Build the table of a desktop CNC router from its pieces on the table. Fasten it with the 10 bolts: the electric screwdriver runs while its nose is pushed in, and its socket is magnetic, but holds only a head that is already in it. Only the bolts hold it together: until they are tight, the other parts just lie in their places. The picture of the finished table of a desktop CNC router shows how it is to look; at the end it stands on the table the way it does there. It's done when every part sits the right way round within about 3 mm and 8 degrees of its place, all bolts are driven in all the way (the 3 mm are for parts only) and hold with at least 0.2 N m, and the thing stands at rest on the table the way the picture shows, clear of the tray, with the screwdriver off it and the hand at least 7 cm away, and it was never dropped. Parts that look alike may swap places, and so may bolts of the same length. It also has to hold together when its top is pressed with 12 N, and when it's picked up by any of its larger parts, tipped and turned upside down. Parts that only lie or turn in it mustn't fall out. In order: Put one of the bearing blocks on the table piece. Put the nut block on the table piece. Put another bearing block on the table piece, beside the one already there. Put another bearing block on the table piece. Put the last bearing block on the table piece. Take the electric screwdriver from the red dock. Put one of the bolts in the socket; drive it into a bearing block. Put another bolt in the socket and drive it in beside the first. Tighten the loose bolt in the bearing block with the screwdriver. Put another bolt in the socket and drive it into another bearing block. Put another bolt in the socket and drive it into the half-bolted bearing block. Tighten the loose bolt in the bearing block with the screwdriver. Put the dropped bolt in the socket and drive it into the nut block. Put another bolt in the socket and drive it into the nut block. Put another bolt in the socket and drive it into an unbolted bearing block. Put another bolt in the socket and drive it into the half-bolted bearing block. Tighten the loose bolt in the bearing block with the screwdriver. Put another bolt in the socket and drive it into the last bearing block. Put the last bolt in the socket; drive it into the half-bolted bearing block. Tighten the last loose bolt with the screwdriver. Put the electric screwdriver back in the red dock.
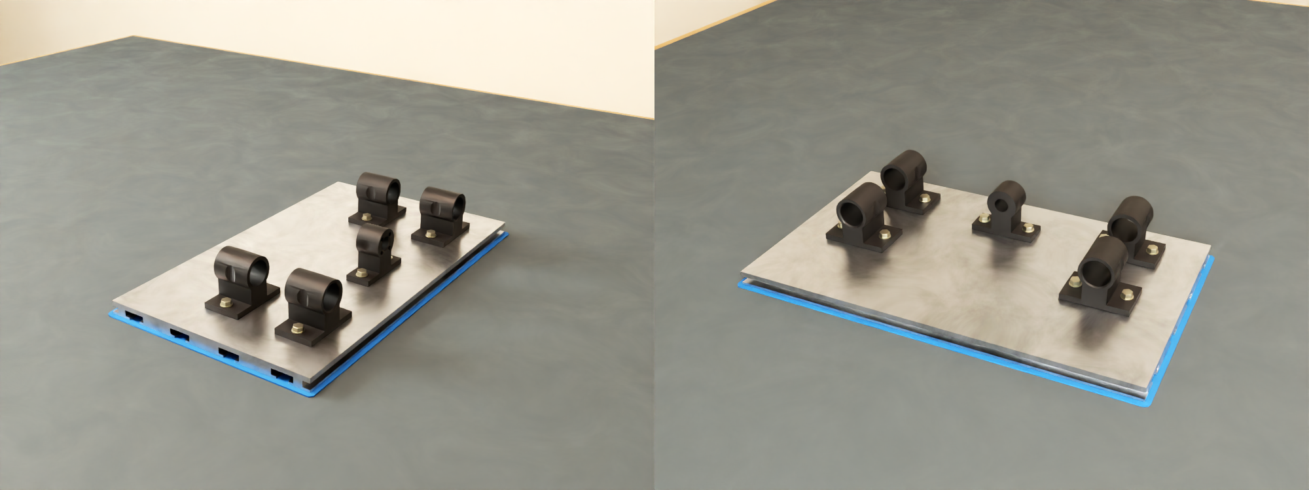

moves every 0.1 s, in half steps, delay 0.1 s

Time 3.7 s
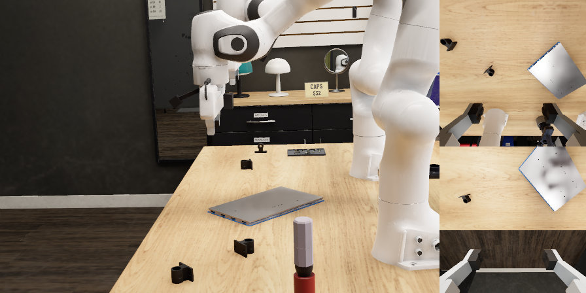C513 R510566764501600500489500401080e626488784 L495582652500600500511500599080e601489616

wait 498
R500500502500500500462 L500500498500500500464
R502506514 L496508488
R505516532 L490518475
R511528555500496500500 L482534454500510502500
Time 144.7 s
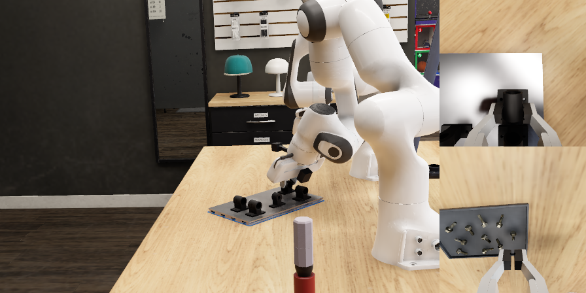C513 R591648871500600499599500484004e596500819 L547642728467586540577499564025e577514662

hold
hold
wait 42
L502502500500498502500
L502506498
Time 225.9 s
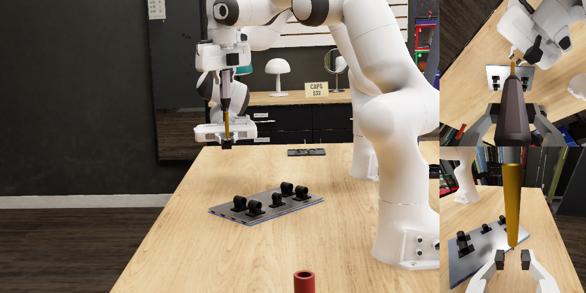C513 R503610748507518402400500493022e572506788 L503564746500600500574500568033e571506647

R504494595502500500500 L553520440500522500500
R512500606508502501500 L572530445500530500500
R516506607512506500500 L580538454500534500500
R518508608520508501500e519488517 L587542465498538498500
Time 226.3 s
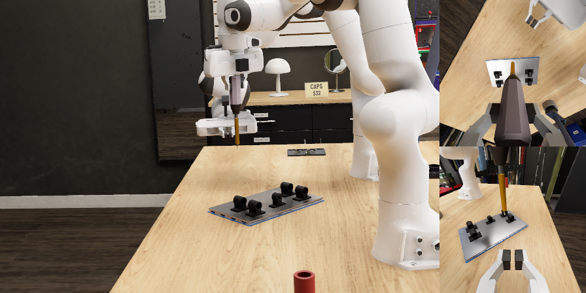C513 R504609767505521402400500495005e573506794 L512569734500600501583500556033e580497636

R520510608526510500500 L588544471498538498500
R522510606529510501500 L587548475500536500500
R524514607528512499500 L579558477500536500500
R526514605530512499500 L568568481500532498500
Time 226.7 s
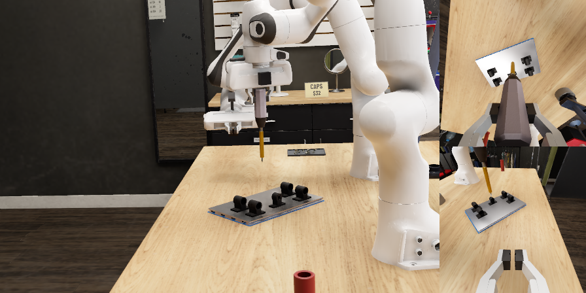C513 R508611790498537407400500502005e578503797 L531579728500600500595500531033e589492629

R530514605530512499500 L550574485500524498500
R533514602530512497500 L529570493500514500500
R535514602530512497500 L510562498
R540514603530510495500 L500544502
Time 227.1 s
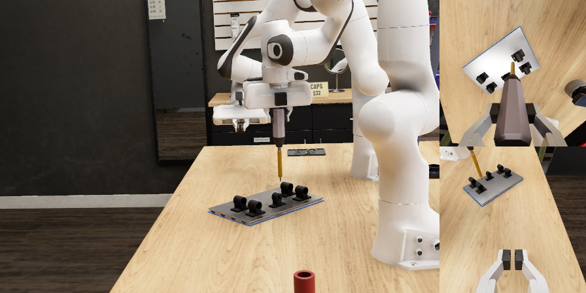C513 R516615815490558419401500513005e585499801 L542596724500600500599500513033e590492630

R545514602530510495500 L500528502
R549512599530512495500 L500510500
R551512597530512495500
R556514594529512493500
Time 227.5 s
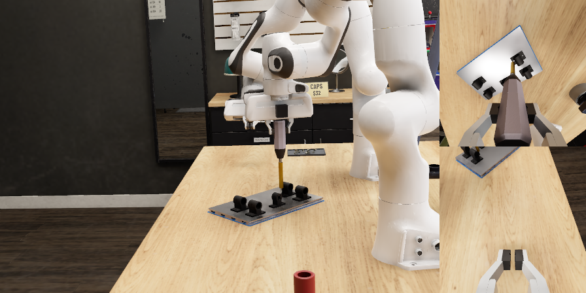C513 R524617833486572431402500520005e589497803 L542601725500600500599500513033e589493631

R560516589529512493500 L500498500
R567514586529512493500
R572514581529512491500
R578512576531512491500
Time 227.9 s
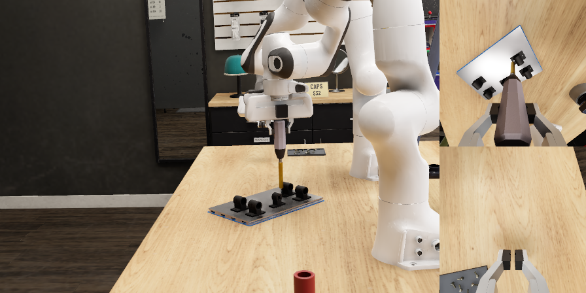C513 R539620855485586451405500530005e595495805 L542601724500600500599500513033e589493631

R582514567531512489500
R589512562529512489500
R592512555529512489500
R597512549528512487500
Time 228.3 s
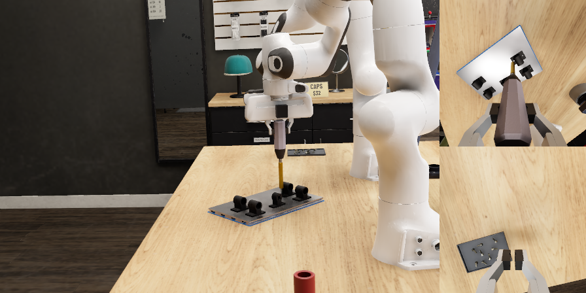C513 R558623869488595471408500538005e603493806 L542601724500600500599500513033e589493631

R599518544526510487500
R598528542526510487500
R592540539526510487500e473510511
R581558533522510488500
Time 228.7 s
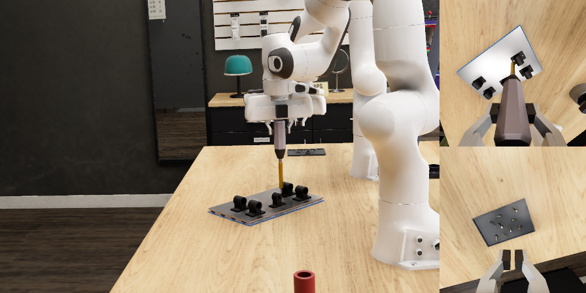C513 R578628878495599489411500546005e604493808 L542601724500600500599500513033e589493631

R563572528515508491500
R537576516509504494500 L500498500
R515570506
R504556499502500498500
